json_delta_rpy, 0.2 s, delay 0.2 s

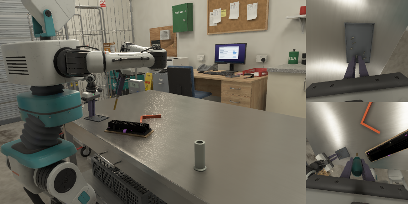R 448 -20 211, 0 41 -91, -54 -77 -35, 30. L 476 288 16, -2 13 -99, -99 -17 0, 12. Base. Camera -490 -983 472, 77 59 -25, 59 -80 -6

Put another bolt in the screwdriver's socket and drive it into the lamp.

{"right": {"grip": 0.00}, "left": {"grip": 0.00}}
